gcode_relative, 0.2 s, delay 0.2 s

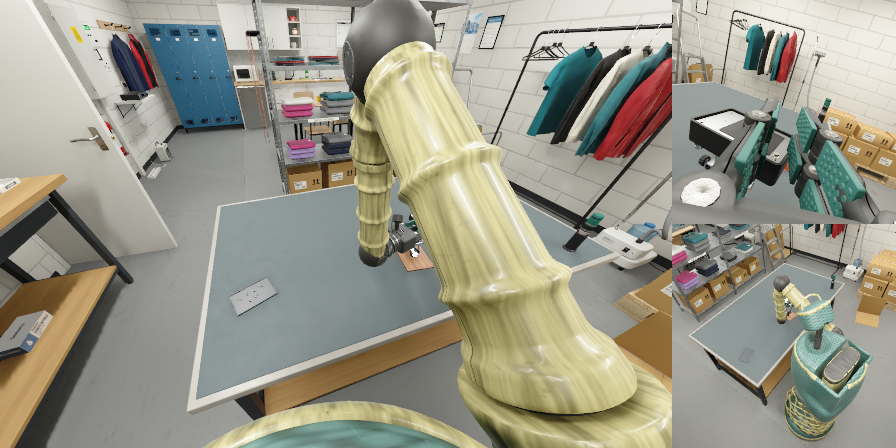R 677 -406 240, 40 -92 3, -92 -40 0, 20. Base. Head -9 38. Camera 135 -14 711, 78 -12 -62, -15 -99 0

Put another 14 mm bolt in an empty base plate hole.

G91 G1 X-5.2 Y24.5 Z1.5 A2.6 B0.7 C-2.8 S23.4
